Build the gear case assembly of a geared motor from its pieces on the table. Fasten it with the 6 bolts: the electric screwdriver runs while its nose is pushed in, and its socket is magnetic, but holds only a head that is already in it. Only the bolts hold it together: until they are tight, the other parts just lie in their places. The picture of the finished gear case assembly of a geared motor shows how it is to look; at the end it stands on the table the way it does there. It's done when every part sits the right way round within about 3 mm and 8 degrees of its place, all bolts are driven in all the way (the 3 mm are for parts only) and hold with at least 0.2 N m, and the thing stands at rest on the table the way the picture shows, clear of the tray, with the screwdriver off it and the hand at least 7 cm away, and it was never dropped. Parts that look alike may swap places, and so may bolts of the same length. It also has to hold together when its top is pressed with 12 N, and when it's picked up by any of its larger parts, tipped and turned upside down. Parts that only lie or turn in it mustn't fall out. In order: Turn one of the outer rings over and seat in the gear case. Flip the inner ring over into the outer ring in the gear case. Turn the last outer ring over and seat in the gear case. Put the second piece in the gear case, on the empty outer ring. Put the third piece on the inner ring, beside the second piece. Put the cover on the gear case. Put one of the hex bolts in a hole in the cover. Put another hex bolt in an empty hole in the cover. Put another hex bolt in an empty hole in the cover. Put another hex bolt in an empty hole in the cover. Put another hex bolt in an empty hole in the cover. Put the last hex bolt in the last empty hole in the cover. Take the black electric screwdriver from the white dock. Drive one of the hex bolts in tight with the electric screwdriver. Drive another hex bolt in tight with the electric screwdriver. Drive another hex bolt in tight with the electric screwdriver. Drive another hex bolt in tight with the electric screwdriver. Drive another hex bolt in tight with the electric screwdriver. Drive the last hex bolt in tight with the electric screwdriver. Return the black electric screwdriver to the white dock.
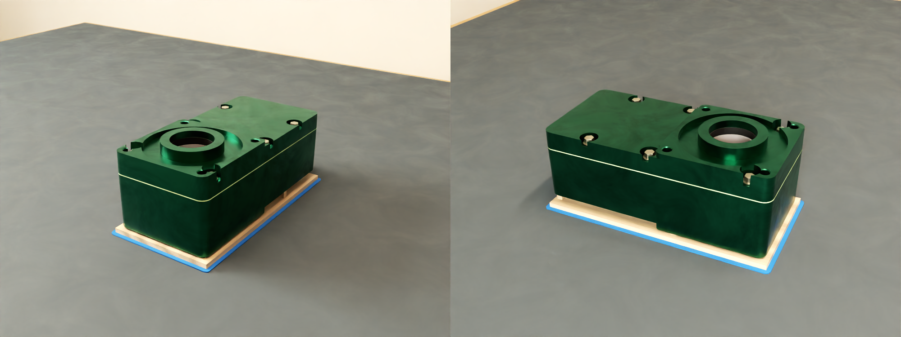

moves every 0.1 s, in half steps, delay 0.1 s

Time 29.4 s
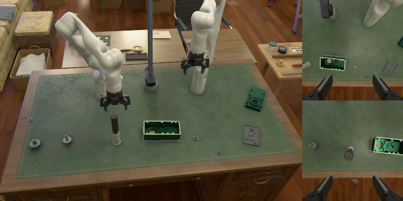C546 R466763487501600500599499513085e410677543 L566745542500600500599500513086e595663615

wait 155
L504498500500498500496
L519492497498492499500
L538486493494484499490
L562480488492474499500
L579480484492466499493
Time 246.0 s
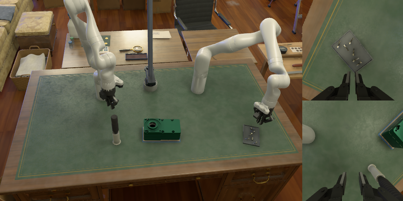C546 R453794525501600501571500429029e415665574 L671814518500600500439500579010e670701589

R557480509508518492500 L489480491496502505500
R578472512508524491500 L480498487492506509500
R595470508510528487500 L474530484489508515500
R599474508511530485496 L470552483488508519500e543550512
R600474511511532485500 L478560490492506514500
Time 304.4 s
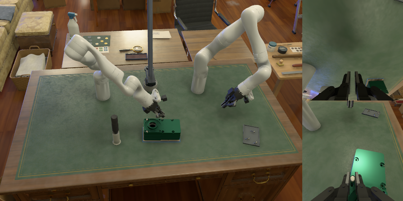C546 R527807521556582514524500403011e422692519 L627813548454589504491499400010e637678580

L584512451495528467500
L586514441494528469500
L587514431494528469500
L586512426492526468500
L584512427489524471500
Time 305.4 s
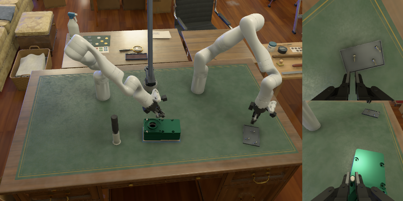C546 R527807521556582514524500403011e422692518 L665820521500600500452500412010e636684567

L514538487
L506530492498500499500
L502516496
hold
hold
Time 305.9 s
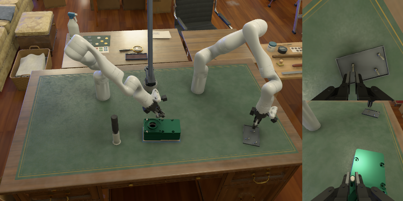C546 R527807521556582514524500403011e422692518 L667827519500600500452500412010e639688563

hold
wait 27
R500508500 L497506501503500503500
R500520500498500499500 L495518502506498511500
R499528502 L493528501509498515500
R499522502 L492532503508498517500
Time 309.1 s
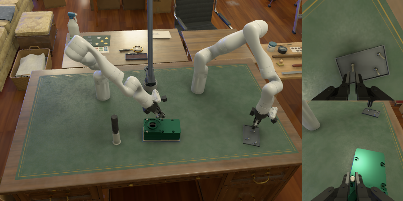C546 R527810521556582514524500403011e424693517 L667829520496600503452500412010e642691561

R499516502 L492528499505500513500
R499514502 L498524504
R499510502 L498518499
R500504500 L500516500
R500500500499500502500 L500512500
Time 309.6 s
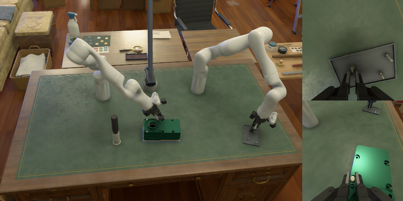C546 R527814522556582513524499403011e425695515 L665835520488599506453500412010e647696558

hold
hold
hold
L501504498500500500495
L501504498500500500495
L501504498500500500495
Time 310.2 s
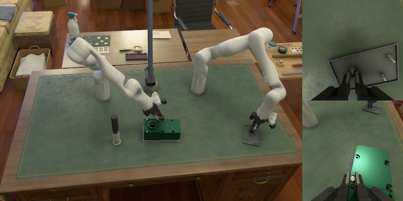C546 R527814522555582513524499403011e425694516 L665836520488599506453500412010e647696558

L500504500
hold
hold
hold
hold
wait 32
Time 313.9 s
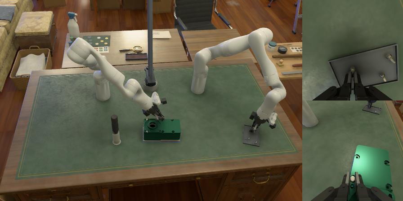C546 R527814522555582513524499403011e425694516 L666836520489599506453500412004e647697558

hold
hold
hold
hold
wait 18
R500500500500500500514
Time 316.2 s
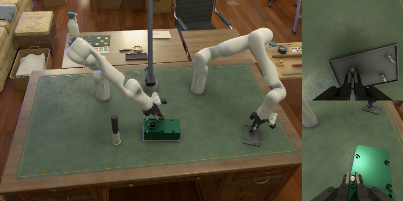C546 R527814522555582513524499403011e425694516 L666836520489599506453500412004e647697558

R500500500500500500506
hold
hold
hold
hold
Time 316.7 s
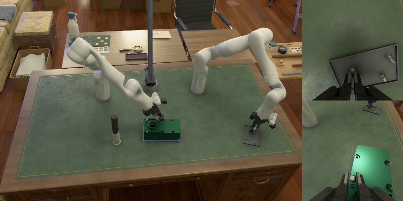C546 R527814522556582513524499403017e425694516 L666836520489599506453500412004e647697558

R498494499 L497496501
R496480500 L497478501
R496460498 L496456498
R509438500500502500500 L495436491
R524424495500504500500 L490436489501502498500
